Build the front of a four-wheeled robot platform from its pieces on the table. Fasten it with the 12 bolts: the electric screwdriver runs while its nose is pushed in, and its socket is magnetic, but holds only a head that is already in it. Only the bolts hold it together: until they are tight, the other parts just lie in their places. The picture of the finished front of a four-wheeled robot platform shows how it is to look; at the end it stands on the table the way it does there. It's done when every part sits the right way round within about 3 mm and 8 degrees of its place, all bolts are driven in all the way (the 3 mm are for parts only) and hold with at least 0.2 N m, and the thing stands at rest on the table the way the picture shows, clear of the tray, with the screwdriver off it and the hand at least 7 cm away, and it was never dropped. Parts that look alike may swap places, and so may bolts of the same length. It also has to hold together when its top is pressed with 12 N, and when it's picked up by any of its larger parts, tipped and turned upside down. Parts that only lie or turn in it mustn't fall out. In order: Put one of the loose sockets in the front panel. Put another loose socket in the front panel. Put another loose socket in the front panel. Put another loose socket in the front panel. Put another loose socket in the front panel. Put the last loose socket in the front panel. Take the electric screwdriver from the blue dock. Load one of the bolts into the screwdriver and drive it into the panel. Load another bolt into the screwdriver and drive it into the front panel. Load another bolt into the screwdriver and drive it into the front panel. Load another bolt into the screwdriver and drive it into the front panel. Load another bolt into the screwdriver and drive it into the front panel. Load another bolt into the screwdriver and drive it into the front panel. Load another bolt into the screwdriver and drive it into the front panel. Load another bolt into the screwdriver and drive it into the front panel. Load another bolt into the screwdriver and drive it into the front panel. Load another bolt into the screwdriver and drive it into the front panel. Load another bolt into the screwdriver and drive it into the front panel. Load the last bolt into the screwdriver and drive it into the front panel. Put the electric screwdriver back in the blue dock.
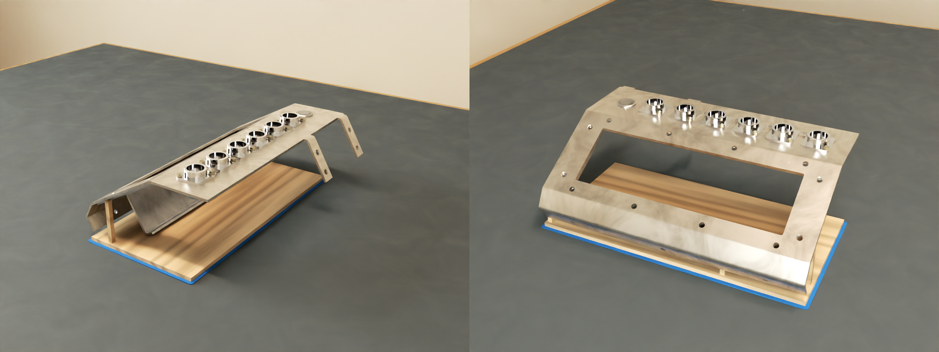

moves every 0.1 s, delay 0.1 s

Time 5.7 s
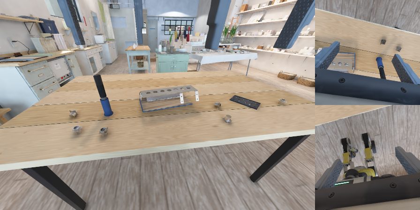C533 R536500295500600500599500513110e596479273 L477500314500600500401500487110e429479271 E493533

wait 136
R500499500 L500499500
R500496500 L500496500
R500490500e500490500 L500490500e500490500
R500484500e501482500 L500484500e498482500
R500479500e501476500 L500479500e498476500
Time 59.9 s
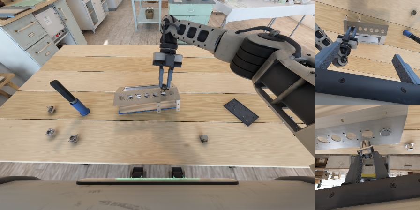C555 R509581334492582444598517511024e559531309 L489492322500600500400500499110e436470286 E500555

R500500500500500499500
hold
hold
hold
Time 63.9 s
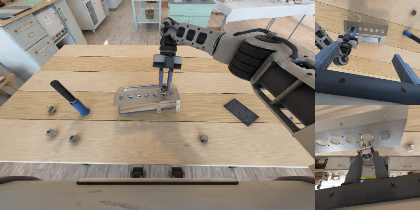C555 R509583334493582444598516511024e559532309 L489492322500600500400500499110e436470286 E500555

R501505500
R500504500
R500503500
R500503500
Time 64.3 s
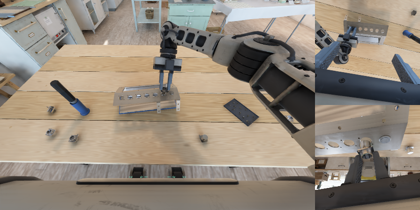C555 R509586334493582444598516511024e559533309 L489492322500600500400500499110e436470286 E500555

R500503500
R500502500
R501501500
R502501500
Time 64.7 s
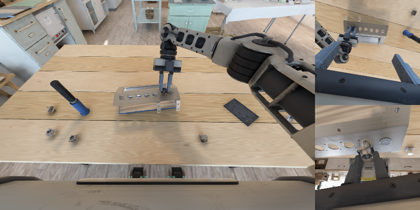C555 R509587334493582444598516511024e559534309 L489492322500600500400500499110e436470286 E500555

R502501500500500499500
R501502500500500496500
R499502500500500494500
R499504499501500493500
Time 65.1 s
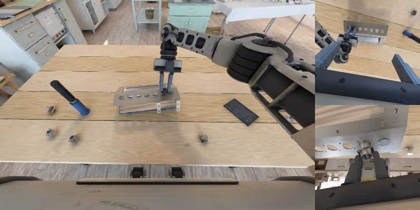C555 R510587334494583444598514511024e558534309 L489492322500600500400500499110e436470286 E500555

R498505499501500493500
R498506499500500493500
R498505500500500493500
R499504500500500495500
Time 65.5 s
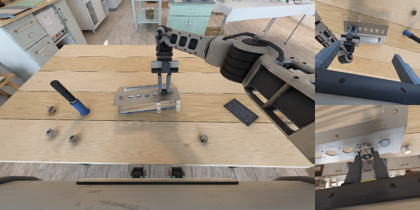C555 R509589334503583445599504511024e553533309 L489492322500600500400500499110e436470286 E500555

R500505500
R501505500
R501505500
R500504500
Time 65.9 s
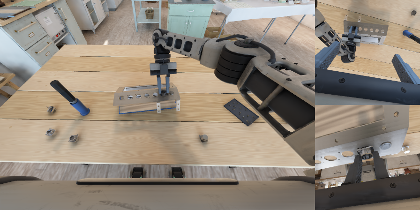C555 R509591334506583445599500511024e550534308 L489492322500600500400500499110e436470286 E500555

R500503501
hold
hold
R501501500501500500500
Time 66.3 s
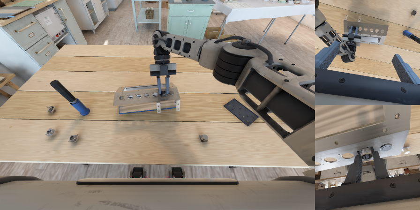C555 R509592334506583445599500511024e549535308 L489492322500600500400500499110e436470286 E500555

hold
hold
hold
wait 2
R500500500500500499514
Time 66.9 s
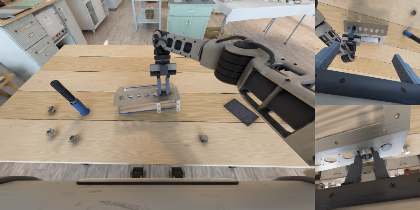C555 R509592334506584446599500511024e550535308 L489492322500600500400500499110e436470286 E500555

R500499500500500499504
R500499500500500500500
hold
R500500500
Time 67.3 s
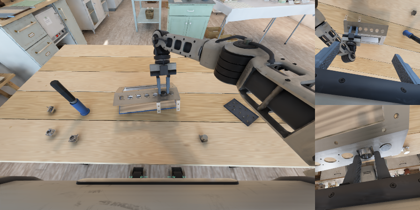C555 R509591334507584445599499511028e550534308 L489492322500600500400500499110e436470286 E500555

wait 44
R500499500
R501492500
R505484500500500500528
R515483498501505497500
R527486496503510494500e538485502
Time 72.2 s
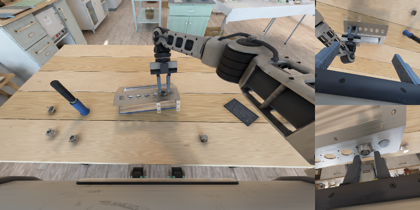C555 R510588334507584446599499511032e552533309 L489492322500600500400500499110e436470286 E500555

R540491494504515491500e549481499
R548494493505519489500 Le501501500
R551495493505523487500e554487490
R551495493505525487500
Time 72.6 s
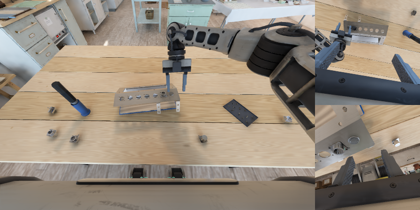C555 R525585332506586450599487490056e572528308 L488493322500600500400500499110e435471286 E500555

R550495494506526487500
R549498495507526486500
R548499496506527487500
R547500495506528488500
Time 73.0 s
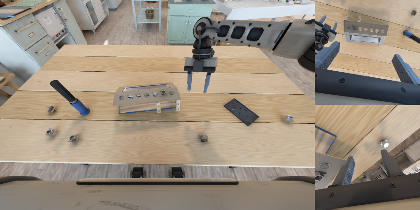C555 R549582329505590457580470448056e596521299 L489492322500600500400500500110e436470286 E500555

R546500494506528488500e533491476
R544500494506528488500
R542500494506528489500
R541500494506528489500
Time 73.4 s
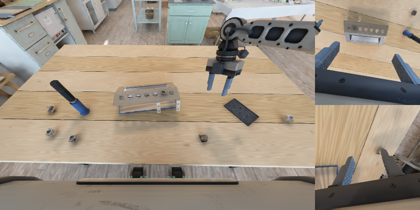C555 R567582327504593462550465421056e607518291 L489492322500600500400500499110e436470286 E500555

R541501494506529490500
R541502494506529490500
R541502495506529491500
R541500495506529492500
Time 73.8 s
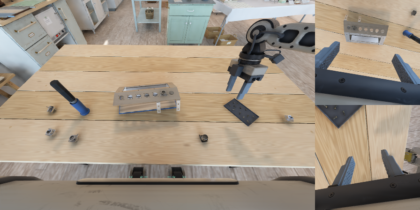C555 R584583324504595469507469405056e617518279 L489492322500600500400500499110e436470286 E500555

R542499495506529492500
R542499495506530493500
R542499494506530493500
R543500493506530494500
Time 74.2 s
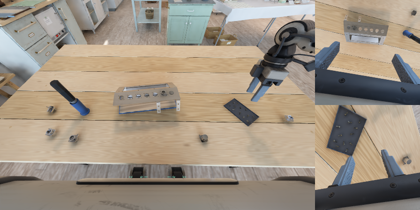C555 R602582322502597477462479410056e625519267 L489492322500600500400500499110e436470286 E500555

R544501494506530495500
R544501494506530495500
R545503494505530495500
R546506494505530496500
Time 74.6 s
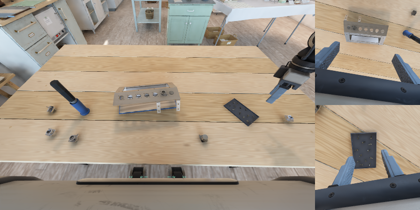C555 R623583319501599486421492439056e629521255 L489492322500600500400500499110e436470286 E500555

R547510495505530497500
R547513495506529497500
R547518495505528498500
R547521494505527499500
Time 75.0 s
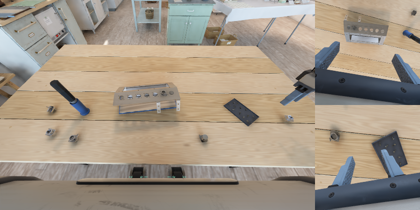C555 R644587317501600493402499479056e631523251 L489492322500600500400500499110e436470286 E500555

R543521494504525499500
R538520495504521499500
R531520496503515499500e498501510
R523520497502510499500
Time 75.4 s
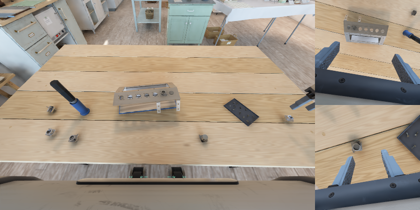C555 R661596315500600499401500513056e630524253 L489492322500600500400500500110e436470286 E500555

R513519499501506499500
R505517499
R501510500
hold
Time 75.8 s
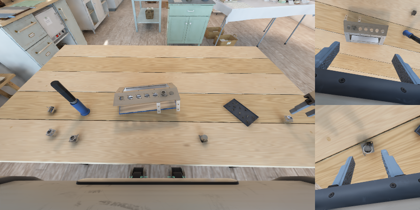C555 R666605314500600500402500521056e629527257 L489492322500600500400500499110e436470286 E500555

hold
R500500500
hold
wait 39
R500505500500500500482
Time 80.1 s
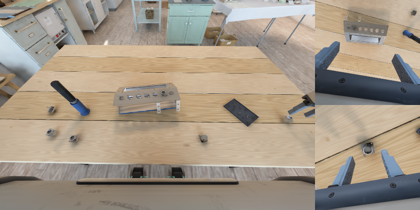C555 R666605314500600500402501521056e629527257 L489492322500600500400500499110e436470286 E500555

R500514499
R499518500
R499517501
R499514501
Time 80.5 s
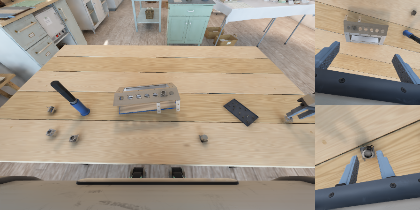C555 R666611314500600500402500520038e628529259 L489492322500600500400500499110e436470286 E500555

R500512500
R500508500
hold
R500501500
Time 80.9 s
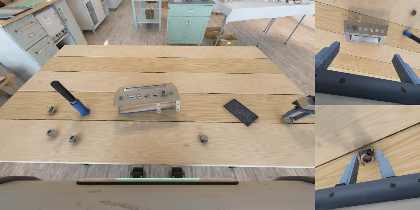C555 R666615314500600500402501521038e627531261 L489492322500600500400500499110e436470286 E500555

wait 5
R500500500500500501462
hold
hold
hold
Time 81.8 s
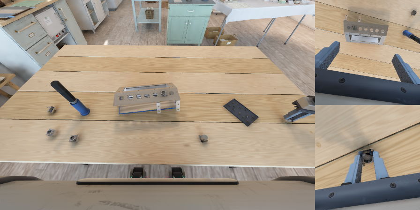C555 R666615314500600500402500521024e627531261 L489492322500600500400500499110e436470286 E500555

R500500500
R500494501
R500485501
R500480500
R500482499
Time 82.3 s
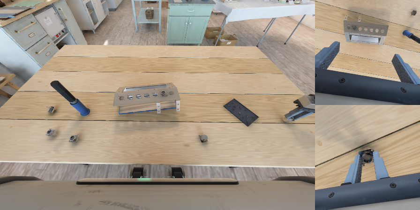C555 R666612314500600500402500521024e628530260 L489492322500600500400500499110e436470286 E500555

R500488500
hold
hold
hold
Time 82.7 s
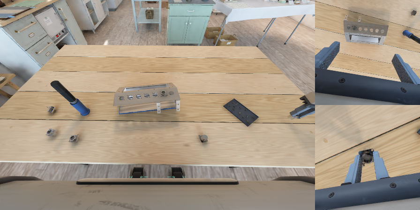C555 R666607314500600500402500521024e628528258 L489492322500600500400500499110e436470286 E500555

hold
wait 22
R498493499
R495485498500501500500
R483484496500503500500
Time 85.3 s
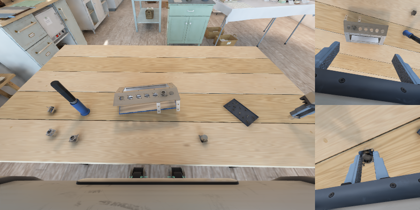C555 R666606314500600500402500520024e629527257 L489492322500600500400500499110e436470286 E500555

R468489494500505500500
R457493492499506500500
R451493490499507500500
R449494490499508500500
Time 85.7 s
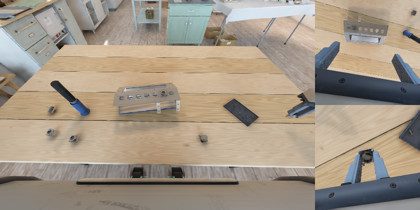C555 R654601312500600499404500527024e631525247 L489492322500600500400500499110e436470286 E500555

R449495490499509500500
R449495490498510501500
R448494492498511501500
R448494495498511500500
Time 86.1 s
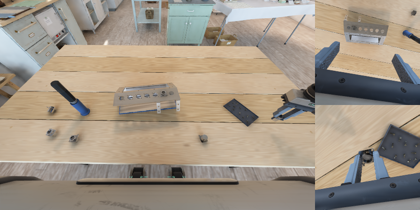C555 R632599307501600498408502539024e632524239 L489492322500600500400500499110e436470286 E500555

R449495498498511500500
R448495501498512500500
R448494503498512499500
R449493505498512499500e496497529
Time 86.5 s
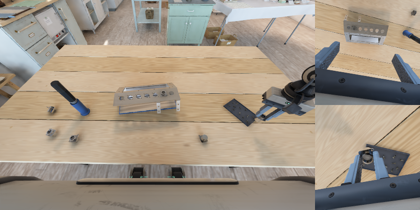C555 R607596306501600495417504556024e631525245 L489492322500600500400500499110e436470286 E500555

R449493506499512500500 Le501501500
R448494507499512500500e491494536
R449494506498513499500 Le502502499
R449493507498513499500e485491542
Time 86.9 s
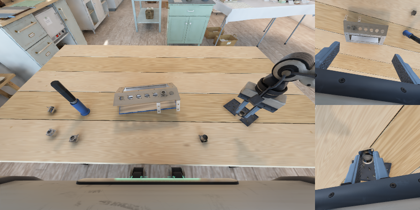C555 R585595309501600493428506569024e628525260 L489494322500600500400500499110e435471286 E500555

R450494506498513499500 Le503505499
R449492508499512499500e477489543
R449494506499512499500
R450491508499512499500
